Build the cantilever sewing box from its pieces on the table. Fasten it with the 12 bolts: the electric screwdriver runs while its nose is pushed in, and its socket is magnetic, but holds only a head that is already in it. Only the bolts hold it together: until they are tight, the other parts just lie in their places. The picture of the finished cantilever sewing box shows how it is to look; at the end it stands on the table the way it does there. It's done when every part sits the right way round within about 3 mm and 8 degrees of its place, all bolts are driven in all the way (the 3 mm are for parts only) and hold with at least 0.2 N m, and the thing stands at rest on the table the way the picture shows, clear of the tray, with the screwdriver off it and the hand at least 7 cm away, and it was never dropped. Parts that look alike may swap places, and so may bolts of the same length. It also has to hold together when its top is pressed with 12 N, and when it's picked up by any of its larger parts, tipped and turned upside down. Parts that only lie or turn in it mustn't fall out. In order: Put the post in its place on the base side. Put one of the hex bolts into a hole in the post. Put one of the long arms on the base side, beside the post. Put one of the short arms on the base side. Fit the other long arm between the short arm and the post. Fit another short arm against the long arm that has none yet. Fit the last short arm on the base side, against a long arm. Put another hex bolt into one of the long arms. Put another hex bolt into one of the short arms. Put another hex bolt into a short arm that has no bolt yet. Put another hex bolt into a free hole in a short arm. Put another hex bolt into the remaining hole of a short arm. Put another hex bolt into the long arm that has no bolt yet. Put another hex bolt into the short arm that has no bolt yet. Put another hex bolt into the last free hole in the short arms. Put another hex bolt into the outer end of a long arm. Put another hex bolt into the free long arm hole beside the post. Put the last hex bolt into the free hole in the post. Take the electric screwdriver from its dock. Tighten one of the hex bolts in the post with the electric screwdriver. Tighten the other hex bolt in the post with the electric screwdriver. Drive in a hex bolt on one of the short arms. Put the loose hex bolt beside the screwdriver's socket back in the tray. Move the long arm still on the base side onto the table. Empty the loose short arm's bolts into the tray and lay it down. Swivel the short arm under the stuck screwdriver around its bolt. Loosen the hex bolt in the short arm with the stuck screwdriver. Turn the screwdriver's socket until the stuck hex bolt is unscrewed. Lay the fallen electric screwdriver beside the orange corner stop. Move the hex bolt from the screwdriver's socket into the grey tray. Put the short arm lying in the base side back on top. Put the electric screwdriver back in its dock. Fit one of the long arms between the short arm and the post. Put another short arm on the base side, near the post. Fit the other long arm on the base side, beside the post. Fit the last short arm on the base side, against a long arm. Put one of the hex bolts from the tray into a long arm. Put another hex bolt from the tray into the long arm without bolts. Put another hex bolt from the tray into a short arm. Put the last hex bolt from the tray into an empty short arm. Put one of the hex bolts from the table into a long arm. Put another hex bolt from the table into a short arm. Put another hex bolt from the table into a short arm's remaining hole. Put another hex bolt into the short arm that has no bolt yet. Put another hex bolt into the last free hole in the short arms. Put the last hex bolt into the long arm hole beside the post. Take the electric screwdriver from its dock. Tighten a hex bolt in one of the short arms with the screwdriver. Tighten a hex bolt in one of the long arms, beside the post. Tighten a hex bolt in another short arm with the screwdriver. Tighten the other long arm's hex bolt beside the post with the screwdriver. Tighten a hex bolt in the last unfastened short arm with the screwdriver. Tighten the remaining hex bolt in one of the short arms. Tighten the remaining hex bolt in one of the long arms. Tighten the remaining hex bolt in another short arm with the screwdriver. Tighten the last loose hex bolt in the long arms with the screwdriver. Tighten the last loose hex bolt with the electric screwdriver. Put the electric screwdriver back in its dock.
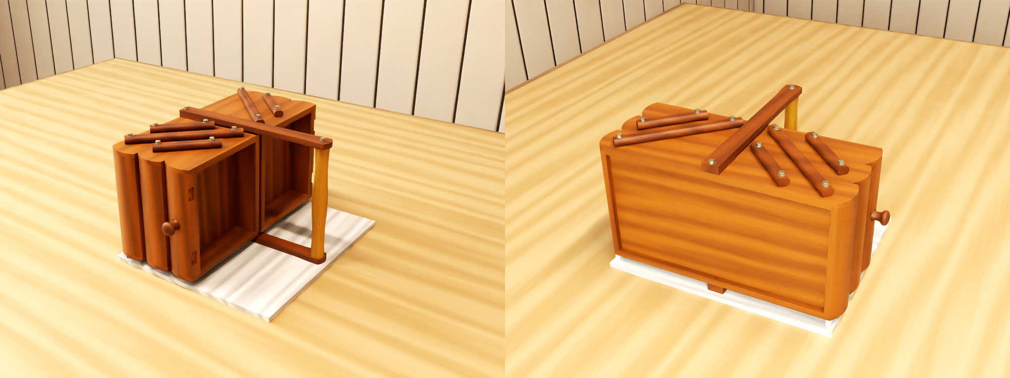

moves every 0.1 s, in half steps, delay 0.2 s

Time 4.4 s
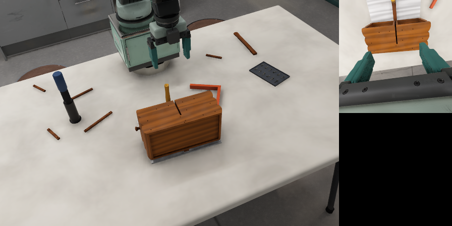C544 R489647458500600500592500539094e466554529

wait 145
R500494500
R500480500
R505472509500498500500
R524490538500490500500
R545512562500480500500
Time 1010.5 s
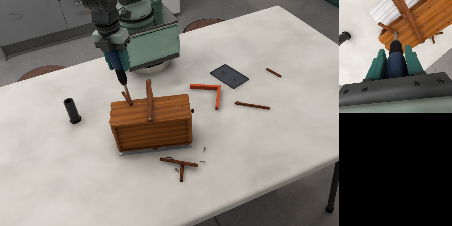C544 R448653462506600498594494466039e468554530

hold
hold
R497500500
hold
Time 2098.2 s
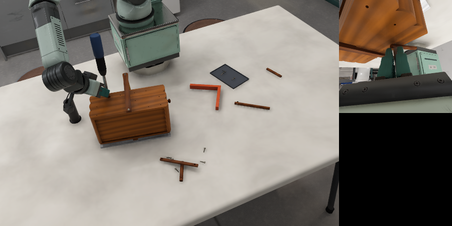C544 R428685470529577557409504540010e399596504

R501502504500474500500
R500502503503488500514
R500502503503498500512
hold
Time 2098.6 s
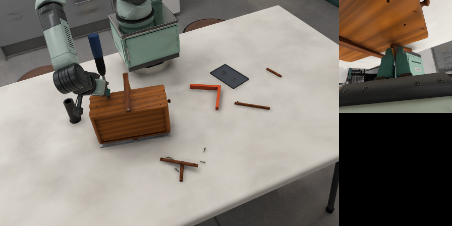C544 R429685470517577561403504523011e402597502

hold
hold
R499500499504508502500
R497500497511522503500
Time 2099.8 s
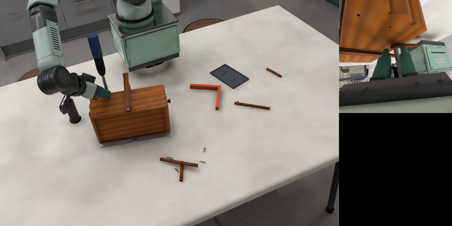C544 R428685470543573553422500563022e396597506

R499500501500532500500
R500500500500532500500
R500500500500534500500
R497498500500534500500
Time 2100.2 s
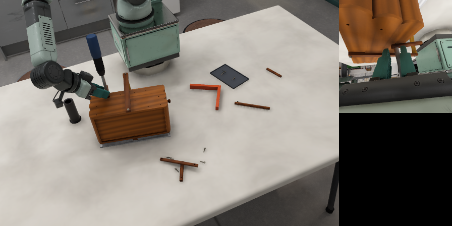C544 R428685470555573541440500580022e392594512

R499498501500532500500
R500500500500532500500
R500500500499534501500
R499500501497534500500
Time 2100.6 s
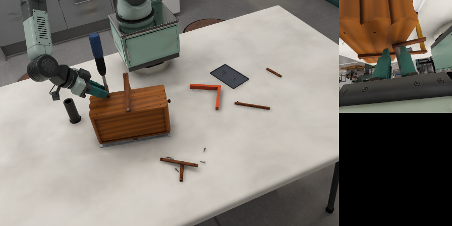C544 R428685471563573526462499593023e388591518

R500500503499532499500
R500500500500532500500
R500500500500532500500
R500498500500532500500
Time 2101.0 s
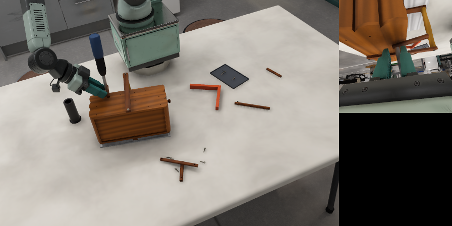C544 R428685471568573509487500599022e386587525

R500500500500532500500
R500500500500532500500
R499500501500534500500
R500498500500534500500
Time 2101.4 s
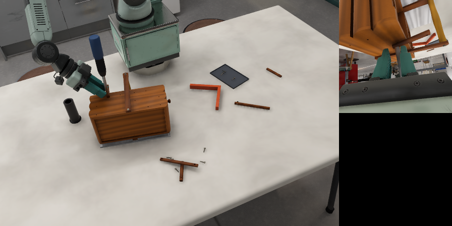C544 R428685471568573492512500599023e384583532

R500500500500532500500
R500500500500532500500
R500500500500534500500
R500500500500532500500
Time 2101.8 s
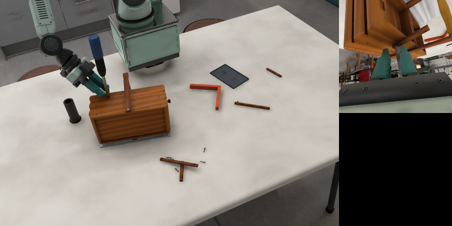C544 R428685471564573475536500593023e383581539

R500500500500524500500
hold
hold
R499500499
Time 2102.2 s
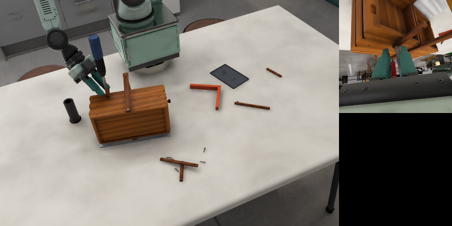C544 R428685472559573465551500586023e382580543

hold
Re493508507
hold
hold
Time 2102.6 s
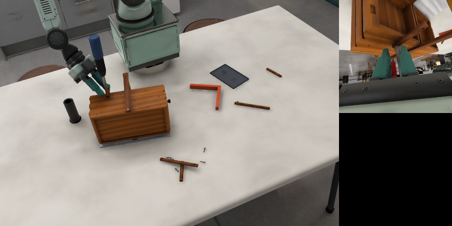C544 R428685471558573465552500586023e381580544

hold
hold
hold
hold
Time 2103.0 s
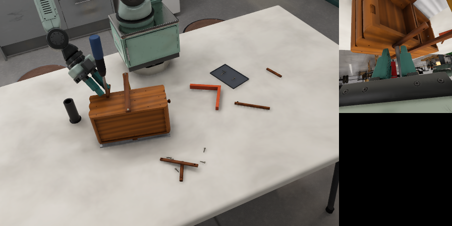C544 R428685471559573465551500586023e381581544

hold
hold
hold
hold
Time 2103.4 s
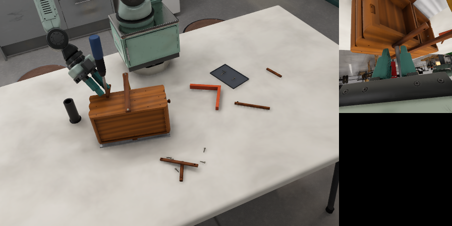C544 R428685471559573465551500586022e381581544

hold
hold
hold
hold
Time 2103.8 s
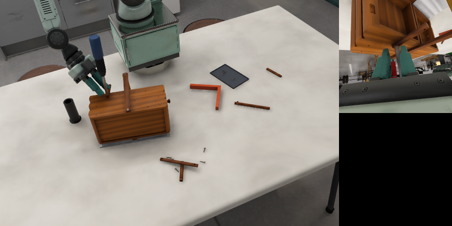C544 R428685471558573465551500586022e381581544

hold
hold
hold
hold
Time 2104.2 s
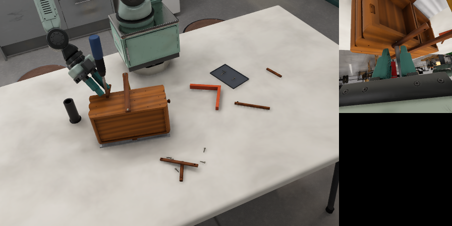C544 R428685471558573465552500586022e381581544

hold
hold
hold
hold
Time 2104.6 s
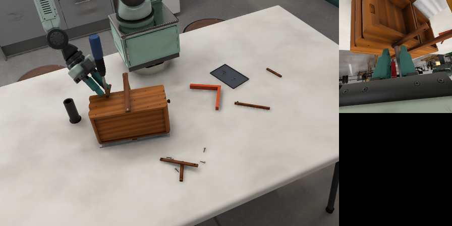C544 R428685471559573465551500586022e381581544

hold
hold
hold
hold
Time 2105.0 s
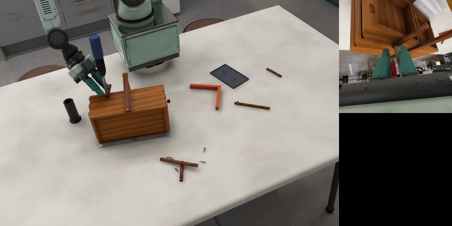C544 R428685471559573465551500586022e381581544

hold
hold
R501500504494502503500
R504500510487502504478
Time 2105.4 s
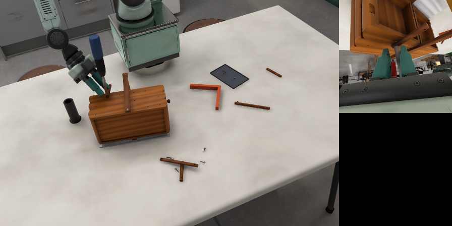C544 R428685471559573465551500586022e381581544

R504500510489500502500
hold
hold
R501500501500500500500
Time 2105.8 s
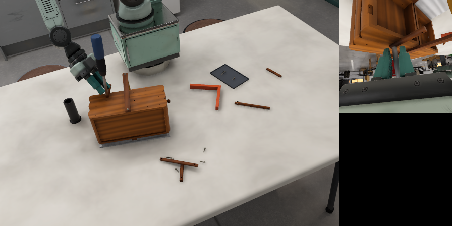C544 R428685473557572460552507585010e378583548

hold
hold
R501500501501488499500
R501500499500472500500
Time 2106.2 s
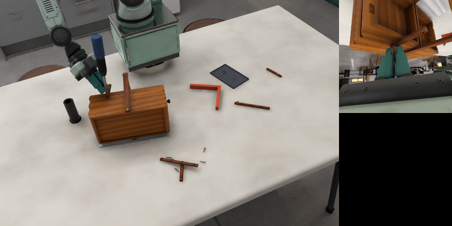C544 R428685473556572459552507585010e378583549

R501500499500464500500
R502500496500466500500
R502500496500466500500
R500500494497466500500
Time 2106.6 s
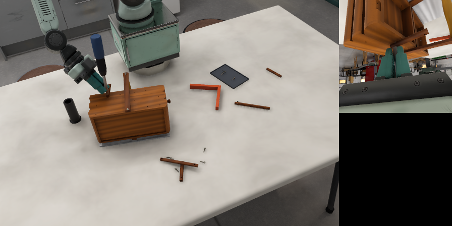C544 R428685473565572475530506595010e380583542

R502500496499466499500
R500500494499468501500
R502500496499466501500
R500500494497466500500
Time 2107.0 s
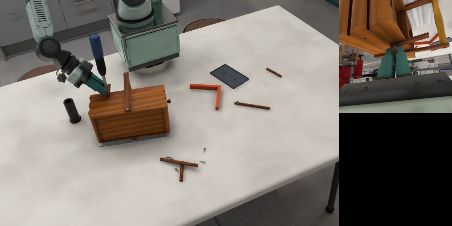C544 R428685473569572493504506600010e381586535

R502500493499466499500
R502500493500466500500
R502500496499466501500
R502500496497466500500
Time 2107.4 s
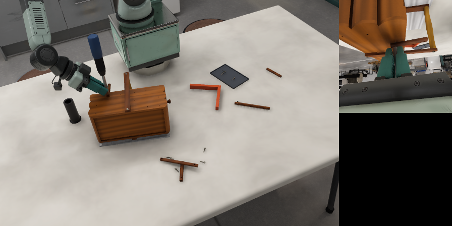C544 R428685473569571512477506597010e382590528

R502500493497466500500
R503500494500466500500
R503498494500466500500
R502498496499466499500
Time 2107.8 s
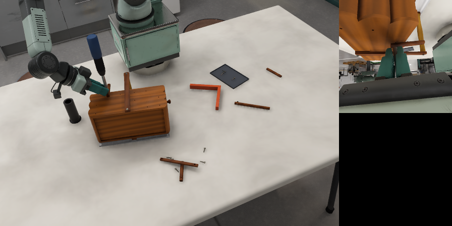C544 R428685473563572529452506588010e385594520

R502498496499466499500
R504498496499466499500
R504498496499466499500
R506500497499466499500
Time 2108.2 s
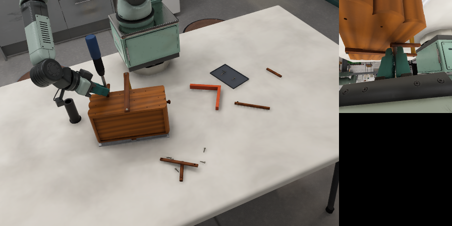C544 R428685473553572545431506572010e389597513

R506498497499464499500
R506498497499466499500
R506500497499466499500
R506500497499466499500
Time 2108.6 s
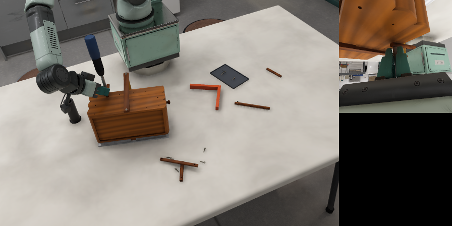C544 R428685472539572558414506550010e394600506

R506500497499466499500
R507500499499468499500
R506498500499478499500
R504498499500492497514
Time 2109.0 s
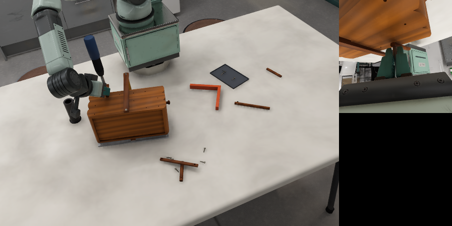C544 R428685472522572566404506526010e399601502

R504498499500500497512
hold
R504500499
R500502500500502500500
